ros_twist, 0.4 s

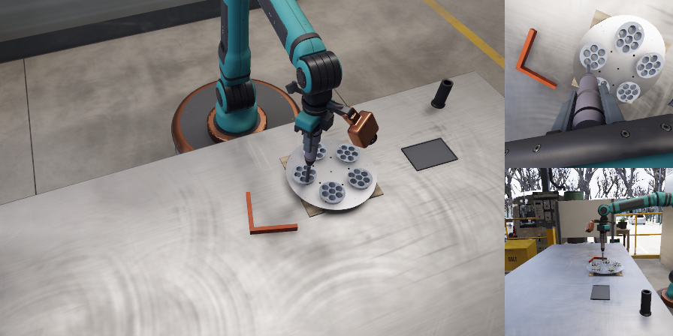R 620 232 204, 3 4 -100, -80 60 -1, 32. Base. Camera 1384 87 1046, -63 -1 -78, -2 100 0

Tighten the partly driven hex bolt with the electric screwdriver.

twist: {linear: {x: -0.046, y: 0.001, z: 0.004}, angular: {x: -0.03, y: -0.30, z: 0.00}}
gripper: {position: 0.001}
cmd_vel: {linear: {x: 0.000, y: 0.000}, angular: {z: 0.000}}
